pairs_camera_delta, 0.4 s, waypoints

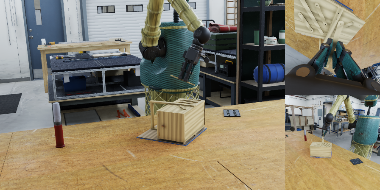R 215 -92 1787, -38 92 11, -37 -4 -93, 12. Base. Camera 626, -5 -97 -22

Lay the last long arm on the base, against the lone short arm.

position x=-22 y=+50 z=-30 rotation rx=-3.7 ry=+24.1 rz=-7.6 grip=-12
